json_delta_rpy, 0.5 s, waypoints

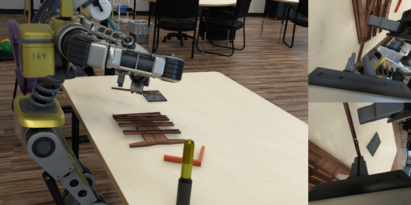R 388 111 865, 34 60 -72, 37 62 69, 3. L 319 189 881, -36 -61 -71, -35 -61 71, 24. Base. Camera -263 -1587 1481, 37 86 -34, 93 -37 7

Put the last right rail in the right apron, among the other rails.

{"right": {"position": {"x": -3.9, "y": -63.4, "z": -12.1}, "rotation": {"roll": -13.1, "pitch": 3.9, "yaw": 4.5}, "grip": 0.00}, "left": {"position": {"x": 12.9, "y": 19.3, "z": 21.7}}, "base": {"forward": -0.1, "left": 0.0, "turn_left": 0.0}}
